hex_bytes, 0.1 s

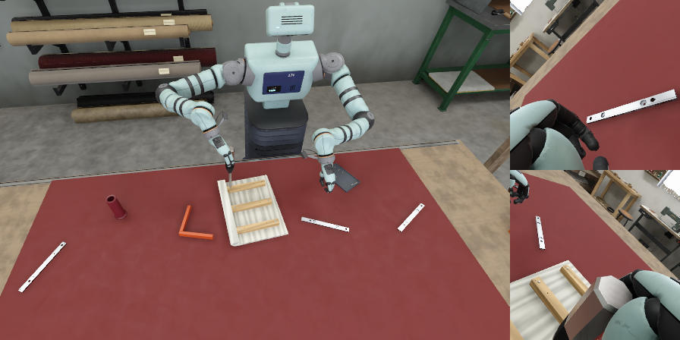R -93 779 738, 17 98 8, 47 -1 -88, 24, tips 11 19 104, 19 58 105, 3 53 105. L 292 886 690, 0 100 0, -36 0 93, 3, tips 14 -28 90, 15 -51 91, 5 -36 62. Base. Camera 981, 1 75 66, 100 -1 0

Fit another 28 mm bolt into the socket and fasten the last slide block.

7ED7FE7FF8047C7800E26800800800800800800800800800800800800800800800F65800800800800800800800800800800800800
